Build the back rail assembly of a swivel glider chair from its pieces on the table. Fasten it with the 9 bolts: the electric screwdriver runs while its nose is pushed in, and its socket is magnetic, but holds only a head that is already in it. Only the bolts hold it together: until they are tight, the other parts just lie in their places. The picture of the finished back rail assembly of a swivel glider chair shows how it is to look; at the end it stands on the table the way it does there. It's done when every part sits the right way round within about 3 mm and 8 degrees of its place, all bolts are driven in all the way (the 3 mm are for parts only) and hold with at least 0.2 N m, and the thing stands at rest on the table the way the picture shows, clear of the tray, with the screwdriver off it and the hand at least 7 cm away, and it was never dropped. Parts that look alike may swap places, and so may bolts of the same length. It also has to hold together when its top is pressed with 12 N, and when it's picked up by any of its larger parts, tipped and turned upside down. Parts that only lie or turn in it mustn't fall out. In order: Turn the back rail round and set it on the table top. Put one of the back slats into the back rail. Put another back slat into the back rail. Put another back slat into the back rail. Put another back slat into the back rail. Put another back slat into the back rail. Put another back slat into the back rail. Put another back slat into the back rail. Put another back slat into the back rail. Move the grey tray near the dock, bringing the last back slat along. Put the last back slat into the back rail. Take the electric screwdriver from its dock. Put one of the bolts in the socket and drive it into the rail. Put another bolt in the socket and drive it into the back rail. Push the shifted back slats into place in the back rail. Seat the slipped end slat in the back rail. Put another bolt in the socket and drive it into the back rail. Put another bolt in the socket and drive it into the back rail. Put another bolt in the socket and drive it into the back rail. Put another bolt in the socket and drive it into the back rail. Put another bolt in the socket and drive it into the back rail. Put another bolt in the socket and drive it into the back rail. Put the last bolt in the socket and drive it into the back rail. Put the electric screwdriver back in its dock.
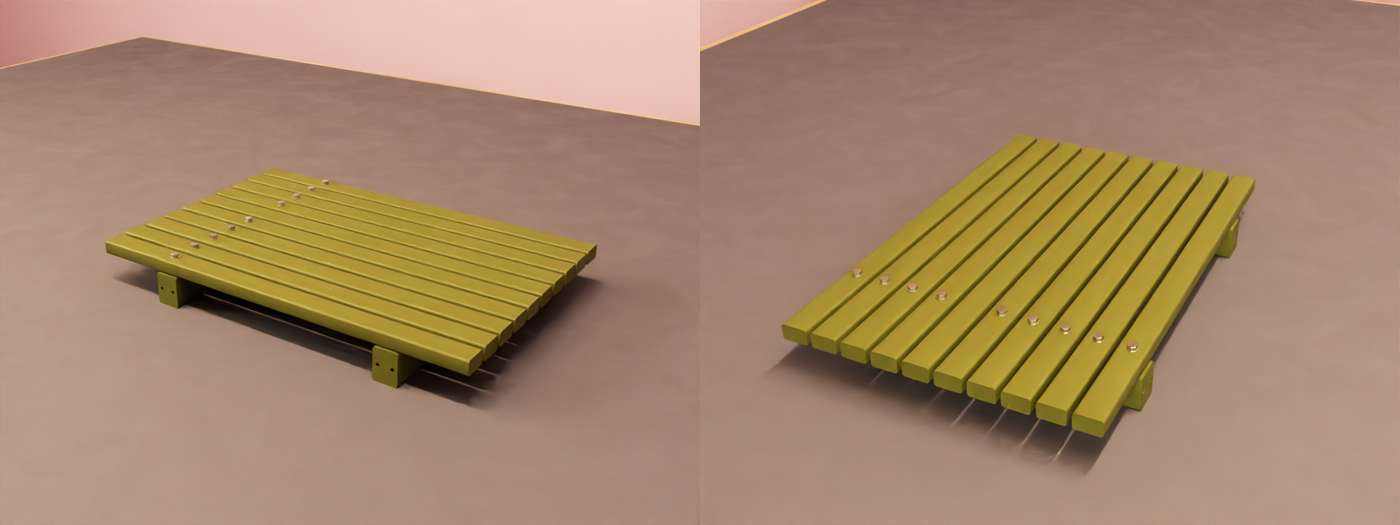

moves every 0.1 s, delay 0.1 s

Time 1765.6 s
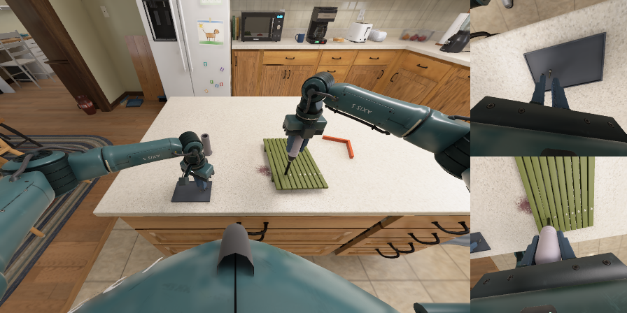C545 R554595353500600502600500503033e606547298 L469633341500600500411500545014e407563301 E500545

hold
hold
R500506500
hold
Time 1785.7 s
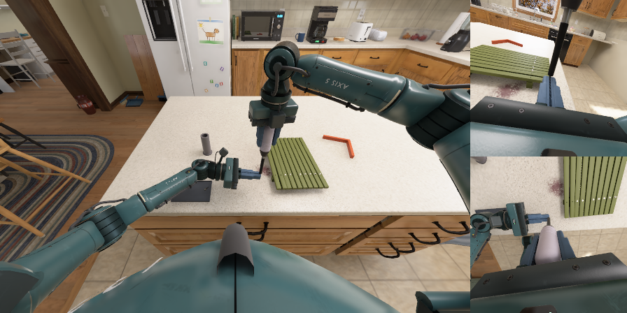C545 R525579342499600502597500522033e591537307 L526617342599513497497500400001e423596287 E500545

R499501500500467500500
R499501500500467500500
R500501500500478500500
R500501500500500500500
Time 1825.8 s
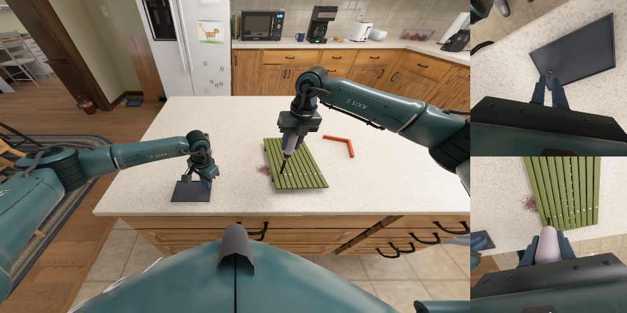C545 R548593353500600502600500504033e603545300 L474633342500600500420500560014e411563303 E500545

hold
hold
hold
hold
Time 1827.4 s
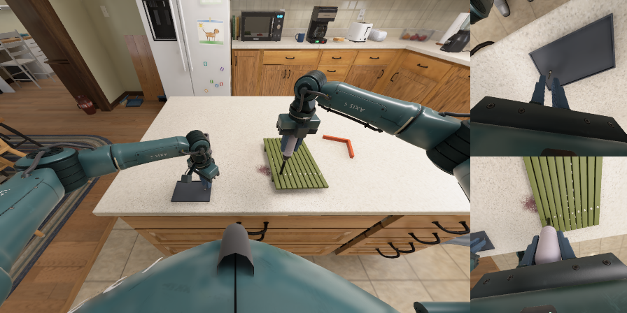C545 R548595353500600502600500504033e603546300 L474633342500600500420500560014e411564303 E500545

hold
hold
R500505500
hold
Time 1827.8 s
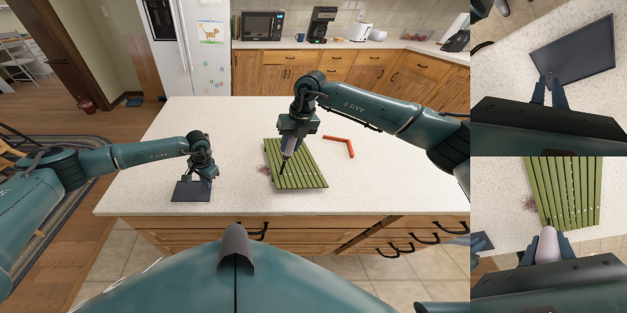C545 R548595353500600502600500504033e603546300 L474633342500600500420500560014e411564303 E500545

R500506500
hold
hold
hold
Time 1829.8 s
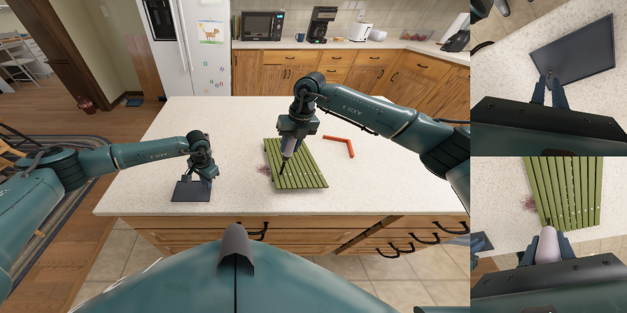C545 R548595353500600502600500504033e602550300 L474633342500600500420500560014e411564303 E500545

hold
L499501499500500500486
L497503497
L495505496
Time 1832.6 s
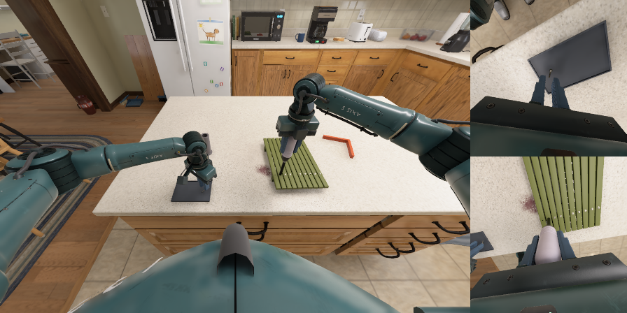C545 R548596353500600502600500504033e602550300 L472632340500600500422500563014e409563302 E500545

hold
hold
hold
hold
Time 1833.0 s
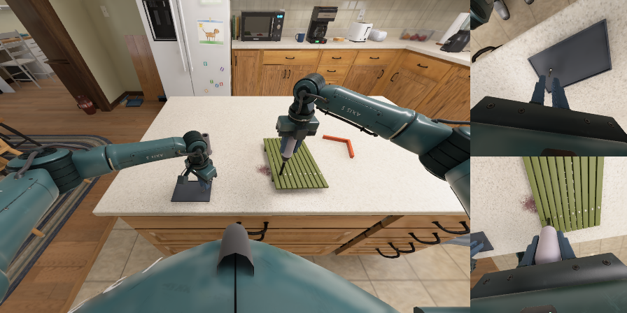C545 R548596353500600502600500504033e602550300 L472632340500600500422500563014e409563302 E500545

hold
hold
hold
hold
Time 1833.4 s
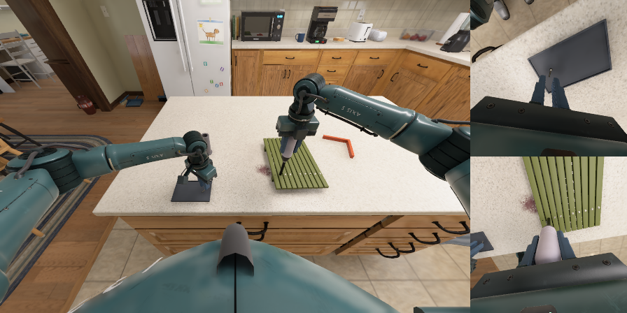C545 R548596353500600502600500504033e602550300 L472632340500600500422500563014e409563302 E500545

hold
hold
hold
hold
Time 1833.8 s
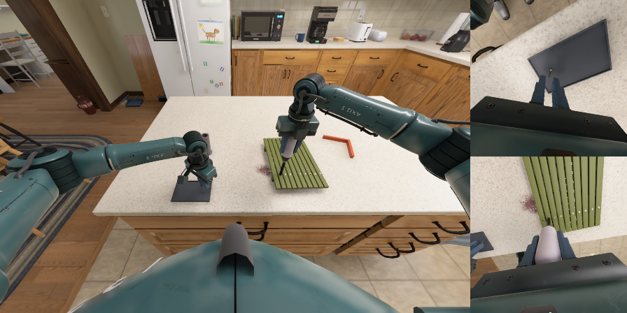C545 R548596353500600502600500504033e602550300 L472632340500600500422500563014e409563302 E500545

hold
hold
hold
hold
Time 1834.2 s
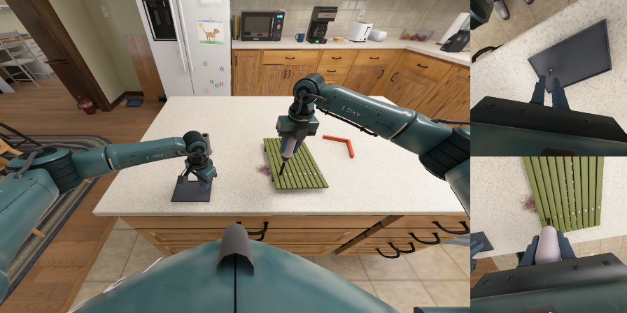C545 R548596353500600502600500504033e602550300 L472632340500600500422500563014e409563302 E500545

hold
hold
hold
hold
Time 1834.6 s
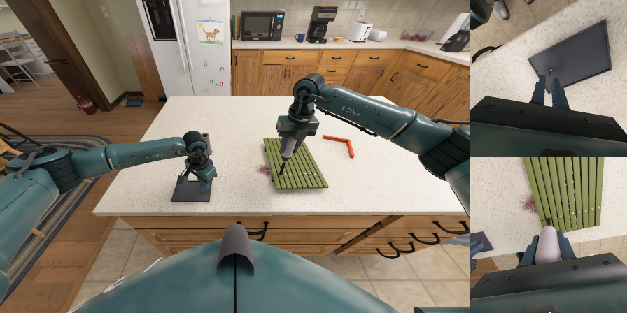C545 R548596353500600502600500504033e602550300 L472632340500600500422500563014e409563302 E500545

hold
hold
hold
hold
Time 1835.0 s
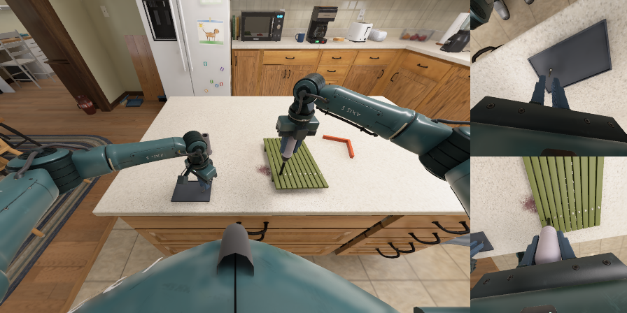C545 R548596353500600502600500504033e602550300 L472632340500600500422500563014e409563302 E500545

hold
hold
hold
hold
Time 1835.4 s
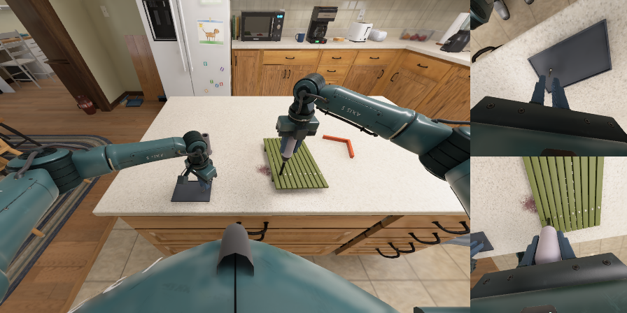C545 R548596353500600502600500504033e602550300 L472632340500600500422500563014e409563302 E500545

hold
hold
hold
hold
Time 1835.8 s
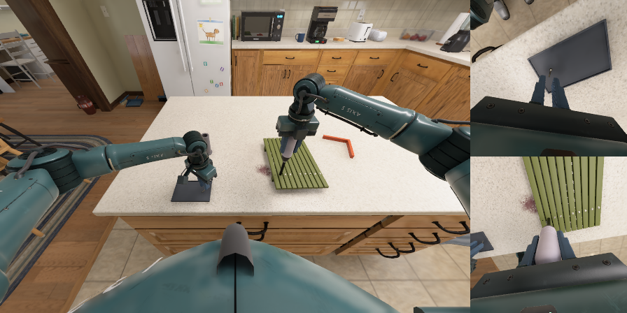C545 R548596353500600502600500504033e602550300 L472632340500600500422500563014e409563302 E500545

hold
hold
hold
hold
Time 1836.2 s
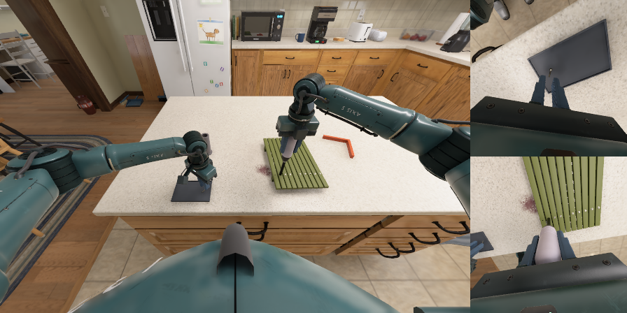C545 R548596353500600502600500504033e602550300 L472632340500600500422500563014e409563302 E500545

hold
hold
hold
L500501500500500500497
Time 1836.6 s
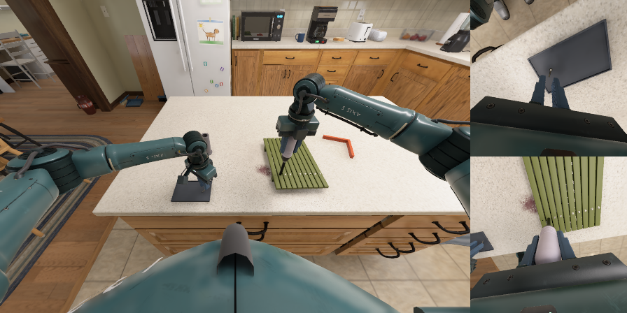C545 R548596353500600502600500504033e602550300 L472632340500600500422500563014e409563302 E500545

L499504500500500500507
L498510501
L497512501
L499511500
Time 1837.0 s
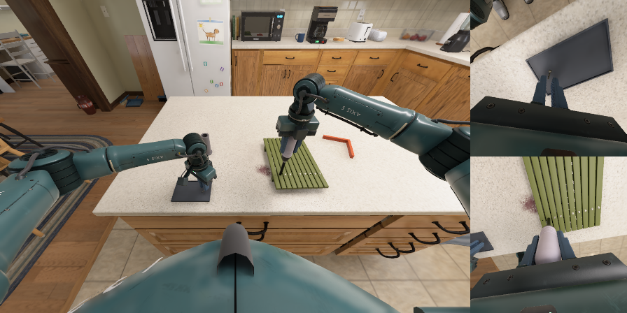C545 R548596353500600502600500504033e602550300 L471635340500600500422500563011e409564302 E500545

L499509500
L500507501
L501505501
L501502500500501500489
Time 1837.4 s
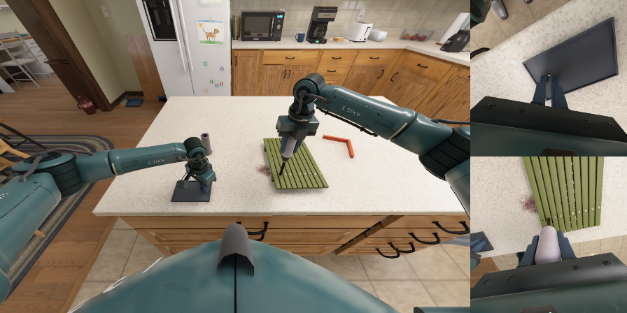C545 R548596353500600502600500504033e602550300 L471638340500600500422500563011e409566301 E500545

hold
hold
hold
hold
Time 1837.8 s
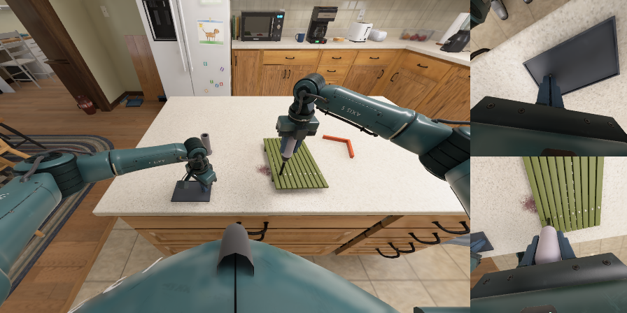C545 R548596353500600502600500504033e602550300 L471638340500600500423500563002e409566301 E500545

hold
hold
hold
hold
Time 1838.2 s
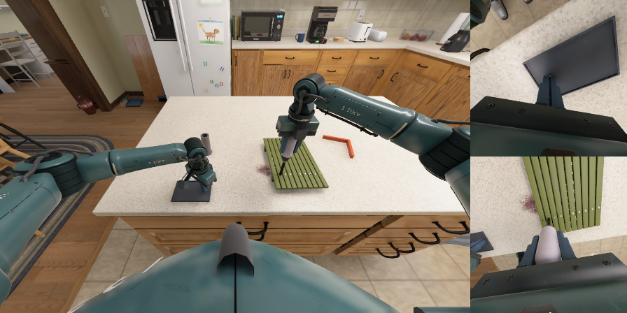C545 R548596353500600502600500504033e602550300 L471638340500600500423500563002e409565301 E500545

hold
hold
hold
hold
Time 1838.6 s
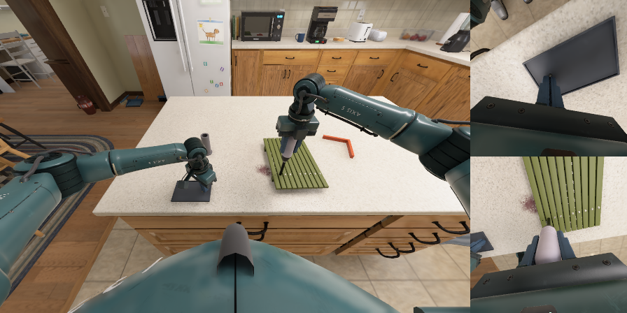C545 R548596353500600502600500504033e602550300 L471638340500600500423500563002e409565301 E500545

hold
R500498500 L500493501499499500500
R499487501 L501483501498498500500
R497478500500502500500 L509478500492491497500
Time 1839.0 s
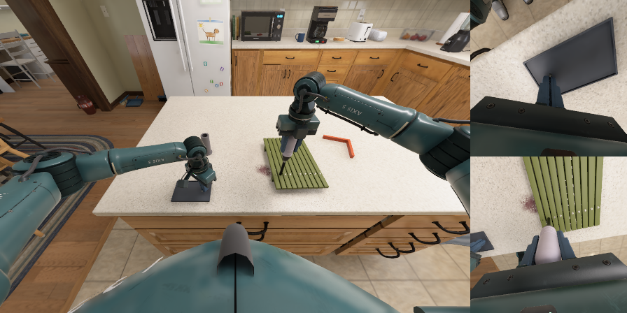C545 R548595353500600502600500504033e602550300 L471636340500600499422500562002e409565301 E500545

R495470498500504500500 L519481497484482493500
R488473493500511500500 L526488495478476490500
R480480490500519501500 L528493495477474489500
R475483488500524501500e490487507 L529494496476473488500
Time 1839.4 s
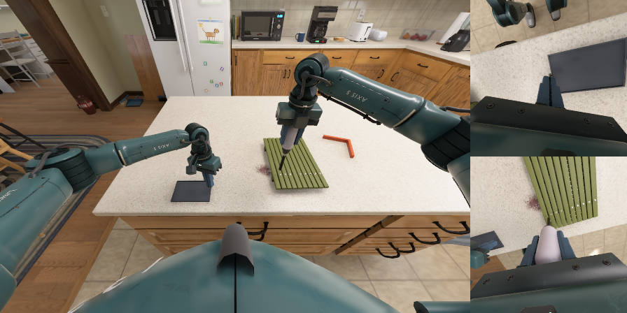C545 R544585351500600502600500491033e601546302 L480629339514596477409522536002e413565304 E500545

R474484487500526500500e489482507 L530493497476473488500
R474485487500526500500 L530493498476473489500
R474486487500526500500e487482507 L530493498476473489500
R475487488499524501500e488481506 L531493498476473489500e508522495
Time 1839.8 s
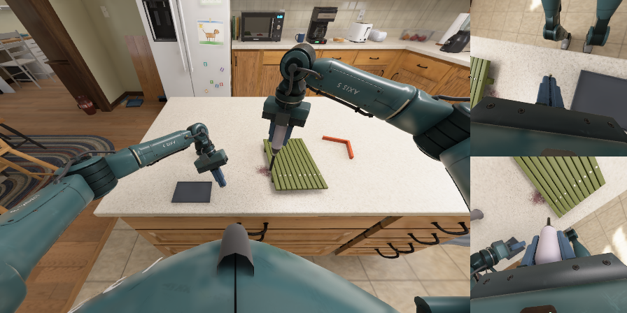C545 R533580346500600502589501455033e596542305 L493627337543579456410542487002e421571304 E500545

R478487490500522501500 L531492500477473489500
R483491491500518500500 L530493501476473489500
R487491494500513500500 L529490504476473488500
R492496496500507500500 L529492503476473488500
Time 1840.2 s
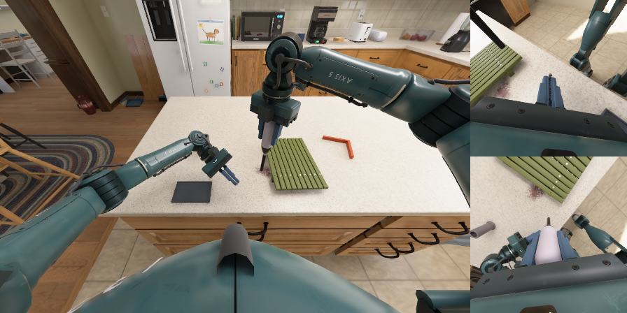C545 R524575341500600502571501429033e590535307 L507623338576549457437540434002e425582300 E500545

R497498499 L528492503476472489500
L527492504476472489500
L526492504476473489500e492525479
L523493504478476490500
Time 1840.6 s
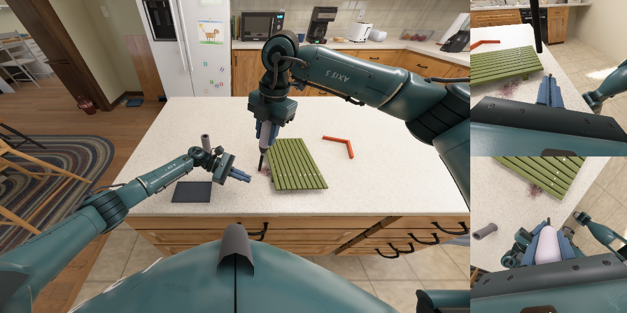C545 R524574341500600502569501428033e590535308 L519619340595523480475517405002e423591292 E500545

L519494505481479491500
L512495504488486494500
hold
L500500500500499499500
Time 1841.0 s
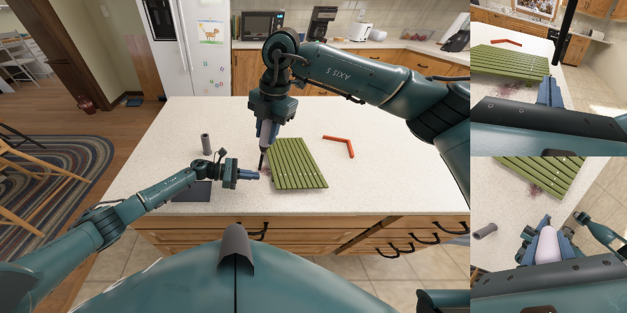C545 R524573341500600502569501428033e589534308 L525616342599512497497500400002e423596286 E500545

hold
hold
hold
hold
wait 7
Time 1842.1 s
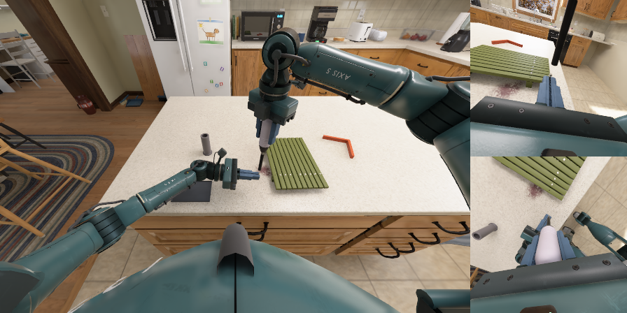C545 R524574341500600502569501428033e589535307 L525617341599512497497500400002e423596286 E500545

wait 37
R501502500
R501505501499500500500
R501507501
R500508500
R500506500
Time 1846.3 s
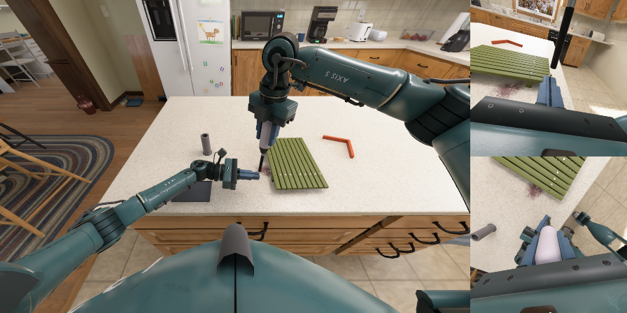C545 R524576341500600501570501428033e590536307 L525617341599512497497500400002e423596286 E500545

R500504500 L500499500
R501502500500497500500
R501500500500493500500
R501499500501487500500
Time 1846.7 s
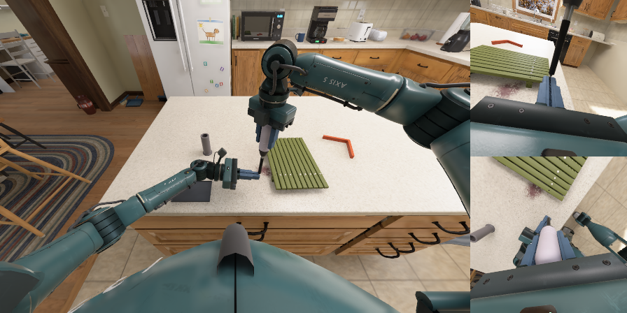C545 R524578341500600501571501429033e590537307 L525616341599512497497500400002e423596286 E500545

R500500500501483500500
R500500499500478500500
R500500499500474500500
R500500500500471500500
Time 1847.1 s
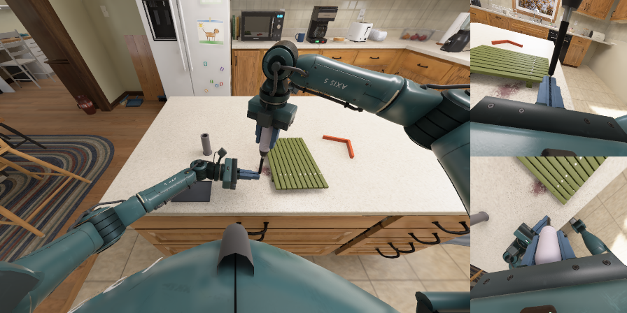C545 R524578341500600502586501449033e590537307 L524617341599512497497500400002e423596286 E500545

R500500500500469500500
R500500500500467500500
R500500500500467500500
R500500500500468500500
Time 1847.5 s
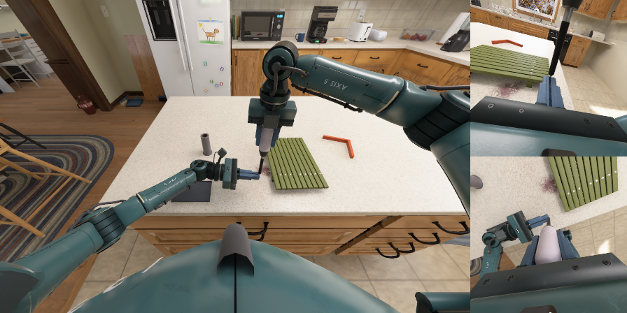C545 R524579341499600502600501498033e591538307 L524617341599512497497500400002e423596286 E500545

R499500500500467500500
R499500500500467500500
R500500500500467500500
R500501500500467500500
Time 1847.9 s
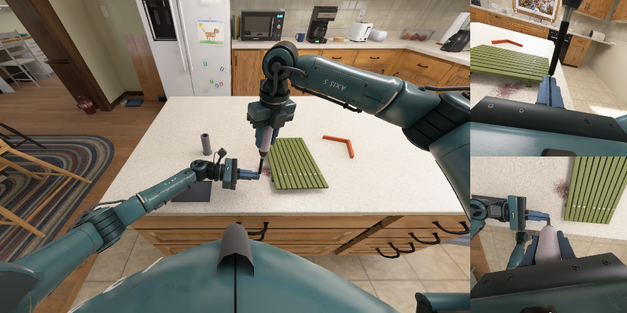C545 R524579341499600501592500540033e590538307 L524617341599512497497500400002e423596286 E500545

R500501500500470500500
R500501500500488500500
R500501500500509500500
R500501499500513500500
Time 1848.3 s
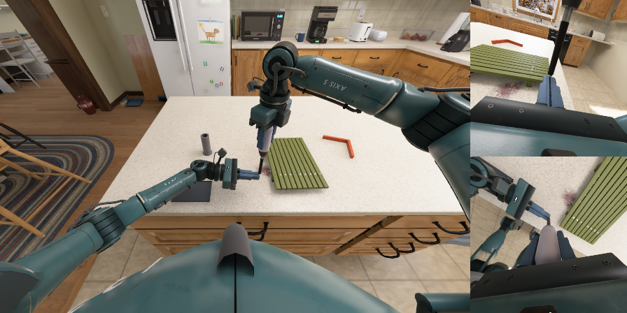C545 R524579341499600501572500570033e590539307 L524617341599512497497500400001e423596286 E500545

hold
hold
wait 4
R500501500
hold
